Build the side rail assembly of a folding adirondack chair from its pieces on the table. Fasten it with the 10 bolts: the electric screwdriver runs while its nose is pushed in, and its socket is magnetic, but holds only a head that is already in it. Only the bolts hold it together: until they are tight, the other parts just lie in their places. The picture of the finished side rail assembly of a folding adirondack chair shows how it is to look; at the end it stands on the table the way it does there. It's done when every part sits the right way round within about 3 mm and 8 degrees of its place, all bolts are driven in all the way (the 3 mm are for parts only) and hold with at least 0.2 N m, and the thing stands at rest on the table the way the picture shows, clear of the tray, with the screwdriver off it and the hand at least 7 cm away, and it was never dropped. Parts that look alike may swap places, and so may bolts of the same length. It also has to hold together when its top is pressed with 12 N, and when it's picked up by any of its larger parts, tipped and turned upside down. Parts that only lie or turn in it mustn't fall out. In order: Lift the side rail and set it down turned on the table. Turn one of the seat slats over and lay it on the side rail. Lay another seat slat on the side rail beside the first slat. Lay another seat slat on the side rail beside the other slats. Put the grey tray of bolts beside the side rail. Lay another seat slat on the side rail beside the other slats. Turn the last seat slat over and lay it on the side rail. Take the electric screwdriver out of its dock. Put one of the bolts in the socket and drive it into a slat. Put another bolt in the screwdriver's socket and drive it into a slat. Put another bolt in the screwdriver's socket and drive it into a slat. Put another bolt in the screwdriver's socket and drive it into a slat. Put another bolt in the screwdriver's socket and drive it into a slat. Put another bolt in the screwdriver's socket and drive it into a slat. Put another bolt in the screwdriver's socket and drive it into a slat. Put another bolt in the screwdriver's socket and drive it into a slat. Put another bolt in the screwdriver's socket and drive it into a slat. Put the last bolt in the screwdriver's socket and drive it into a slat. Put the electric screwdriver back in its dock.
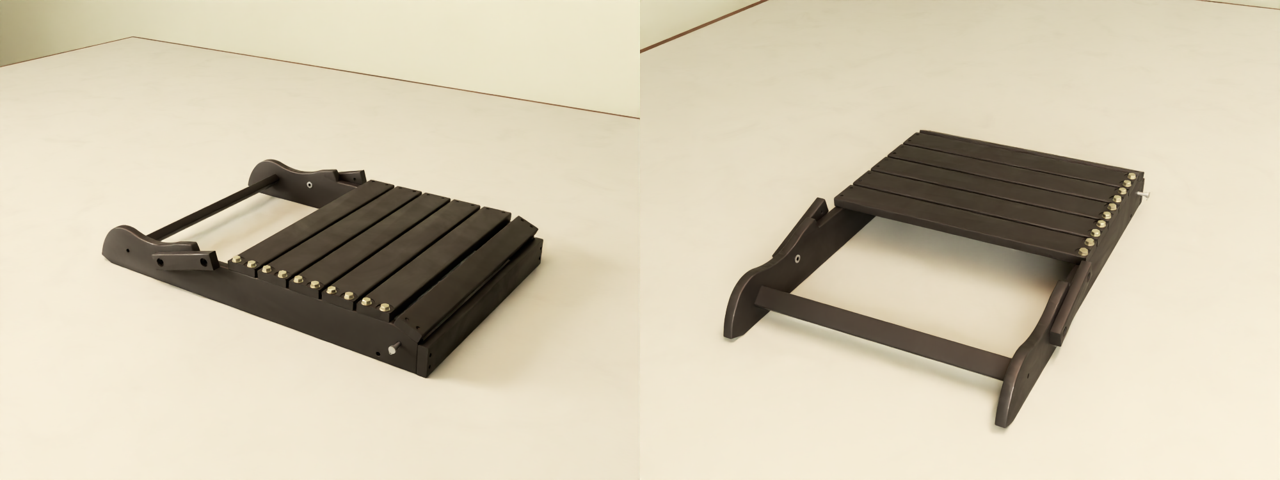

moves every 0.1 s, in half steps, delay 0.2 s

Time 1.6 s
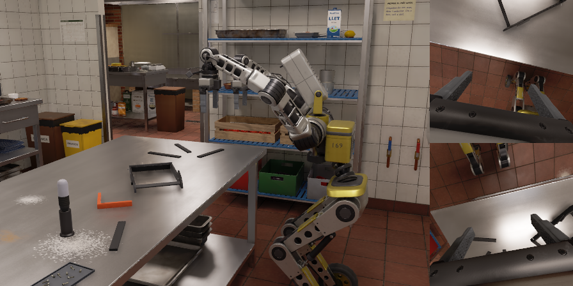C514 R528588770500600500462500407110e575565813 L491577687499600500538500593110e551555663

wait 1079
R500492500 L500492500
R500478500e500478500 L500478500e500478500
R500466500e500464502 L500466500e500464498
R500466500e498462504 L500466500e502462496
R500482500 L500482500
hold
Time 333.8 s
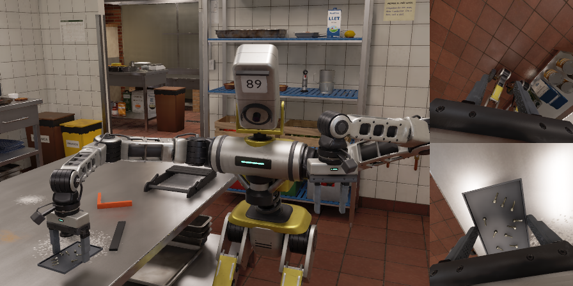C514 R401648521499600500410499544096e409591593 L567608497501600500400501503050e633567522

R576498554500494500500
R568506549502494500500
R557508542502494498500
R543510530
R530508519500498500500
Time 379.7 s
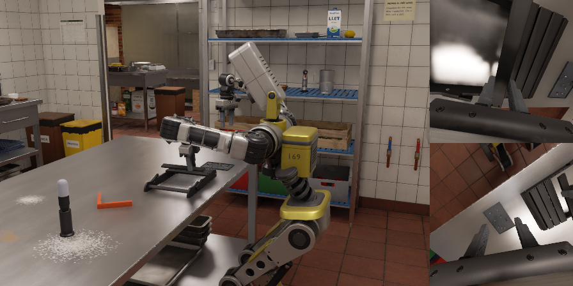C514 R511608757500600500433500426050e568580792 L471647714509597521536477590025e459584631

L506518499
L506522499498500502500
L504524500
L504520500
L502516498
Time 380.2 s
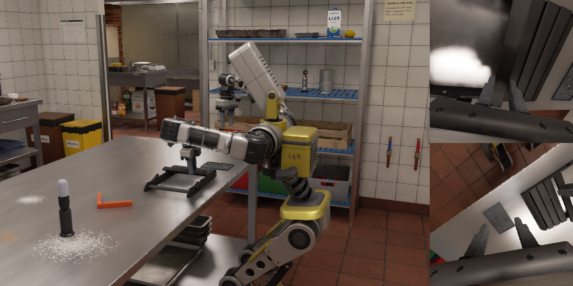C514 R511608757500600500433500426050e568580792 L472652714508598520536478591025e458586632

L500510498
L498506500e500496502
hold
L500502502
L500502500
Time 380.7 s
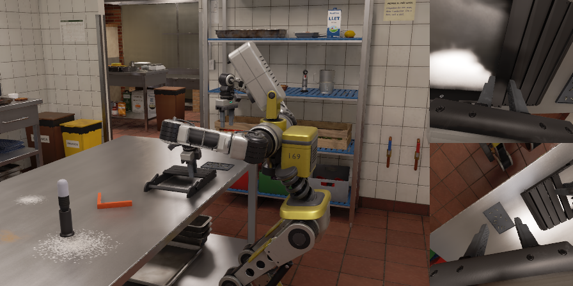C514 R511608756500600500433500426050e568579792 L472655714508598520536478591025e458586632

hold
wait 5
L500502500500500500515
L500502500500500500508
hold
hold
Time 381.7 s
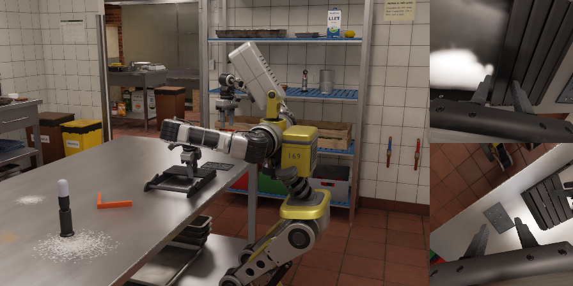C514 R511608757500600500433500426050e568579792 L472655714508598520536478591033e458587632

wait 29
L500494500
L500486498
L499472494
L499462488498500500523
L497452474498498500500
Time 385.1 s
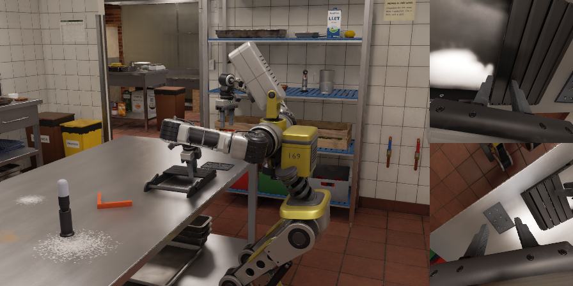C514 R511608757500600500433500426050e568579792 L472653713508598520536478591033e458585632

L494448460496494500500
L492444441494492501500
L492446426494492501500
L488450411494490499500
L485454401492488499500e515472414
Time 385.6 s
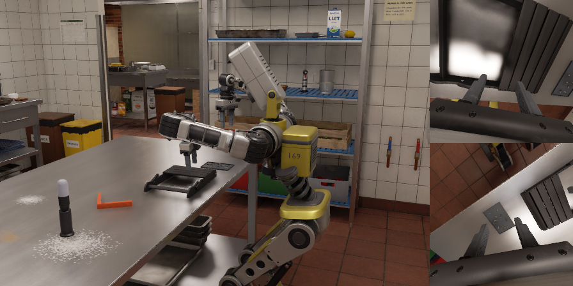C514 R511608757500600500433500426050e568579792 L471639703506598518532481593056e459578620

L483456399490488501500
L483454399490488501500
L485456399490488501500
L487458397490488501500
L487458397490488501500e536494420
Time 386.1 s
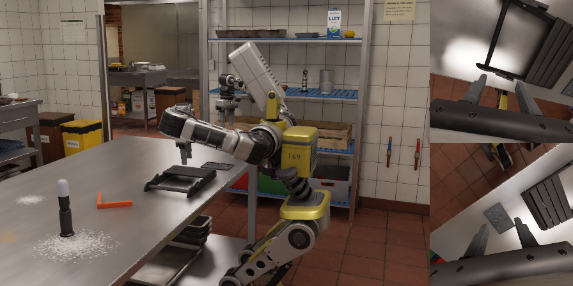C514 R511608757500600500433500426050e568580792 L467627677504599512522488597056e464573596

L485456397490488501500
L485458399490488501500
L488460403490488501500
L489462415492488501500
L490466429494490503500
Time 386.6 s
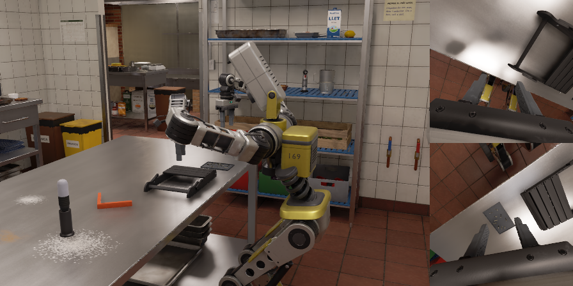C514 R511608757500600500433500426050e568579792 L463616650502600504511495599056e473574576

L492476447494494503500
L494484460494496501500e516500482
L496490478
L497496490
hold
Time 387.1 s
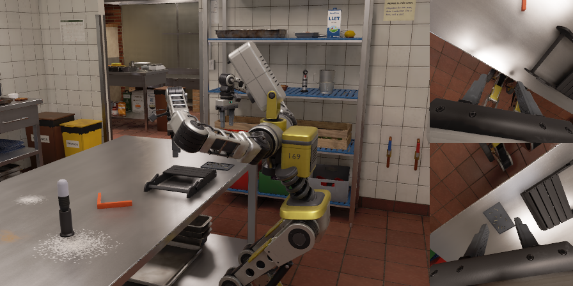C514 R511608757500600500433500426050e568579792 L461609635500600500505500600056e479576569

hold
hold
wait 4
B500500498
R504500502 L498500504 B500500494
R509500505500502500500 L497500510500502500500 B500500487
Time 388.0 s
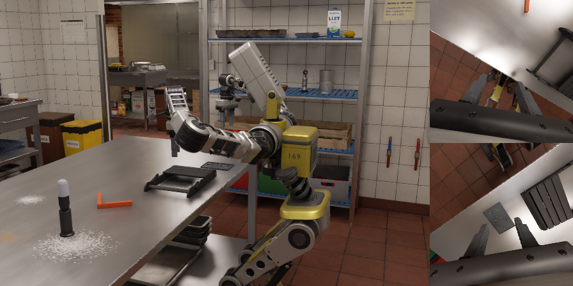C514 R511608757500600500433500426050e568579792 L461609634500600500505500600056e479576569

R515500508500504500500 L496500517500504500500 B500500480
R519500510500506500500 L494500521500506500500 B500500473
R521500510500506500500 L494498523500506500500 B500500466
R521500510500508500500 L497500525500506500500 B500500459
R521500510500506500500 L499500524500506500500 B500500453
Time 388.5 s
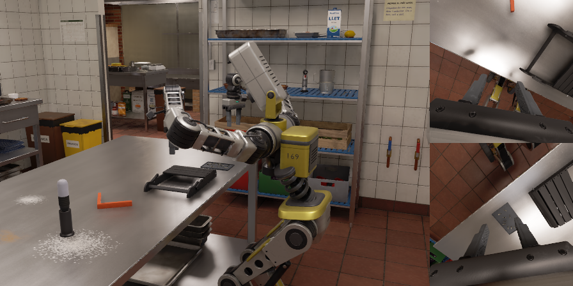C514 R523608762500600500424500435050e583581791 L458608647500600499517500599056e469574579

R521500508500506500500 L498500522500506500500 B500500448
R521500506500506500500 L498500520500506502500 B500500443
R519500504500506500500 L500500518500506502500 B500500437
R519500504 L500500518500504500500 B500500432
R518500502500504498500 L502500518500504500500 B500500428
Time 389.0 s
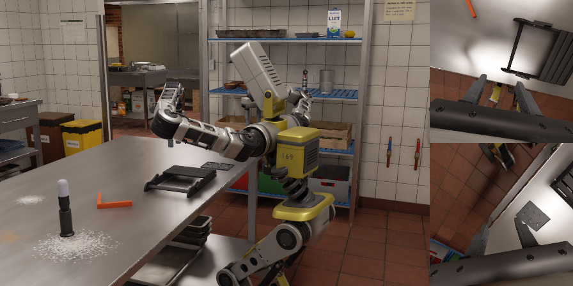C514 R549608769500600500410500456050e613583784 L457609674500600499541501591056e453572605

R516500500500504498500 L504500516500504500500 B500500425
R514500501500504500500 L503500514502504500500 B500500422
R512500501500504500500 L503500512500504500500 B500500419
R510498499500504500500 L503500510500504500500 B500500416
R510498499 L505500508 B500500415
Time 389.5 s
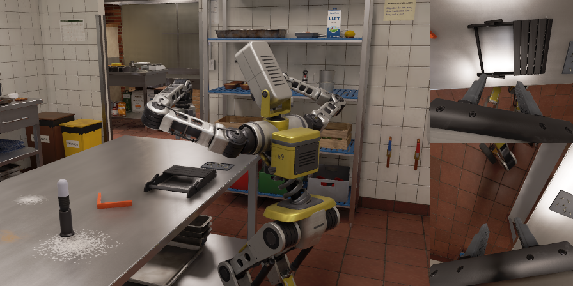C514 R583608768500600500401500487050e647585763 L466608707500600499568500574056e441571642

R508500497500502500500 L505500506 B500500414
L502500504 B500500414
R502500498 L500500502500502500500 B500500414
R500500500 B500500415
L500500498500500500500 B500500416
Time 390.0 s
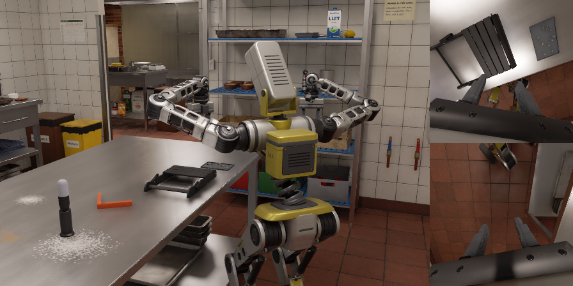C514 R616608756500600500402500520050e675586730 L485609737500600499588500547056e441571683

R496500502 L498500498 B500500418
R494500503500498500500 L496500496500498500500 B500500421
R494500505 L493500495 B500500424
R493500507500498500500 L491500495500498500500 B500500428
R493500509500496500500 L491500495502496500500 B500500432
